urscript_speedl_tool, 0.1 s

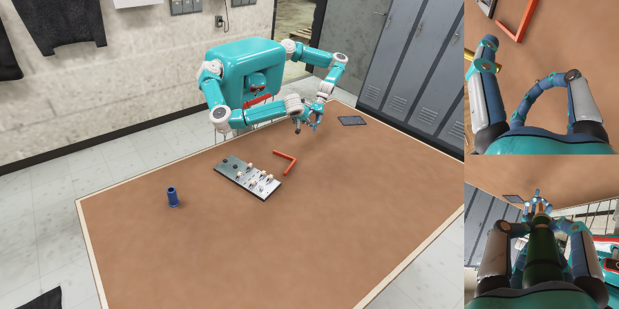R 329 648 1040, 43 64 63, -61 -31 73, 28, tips 0 -21 122, 22 0 122, 0 20 123, -19 0 122. L 411 781 1159, -38 77 -52, -68 14 72, 0, tips 0 5 111, 75 0 121, 0 -5 111, -76 0 121. Base. Camera 895, 0 65 76, 100 0 0

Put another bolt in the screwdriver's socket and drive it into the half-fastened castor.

speedl(in_tool([-0.003, 0.004, -0.002, -0.06, 0.06, -0.39]), a=5) # right
rq_move(229) # right
set_thumb([0.000, 0.000, 0.000]) # right
set_index([0.000, 0.000, 0.000]) # right
set_middle([0.000, 0.000, 0.000]) # right
set_ring([0.000, 0.000, 0.000]) # right
speedl(in_tool([0.060, -0.017, 0.004, 0.00, 0.00, 0.00]), a=5) # left
rq_move(255) # left
set_thumb([0.000, 0.000, 0.000]) # left
set_index([0.000, 0.000, 0.000]) # left
set_middle([0.000, 0.000, 0.000]) # left
set_ring([0.000, 0.000, 0.000]) # left
set_base([0.000, 0.000, 0.00])
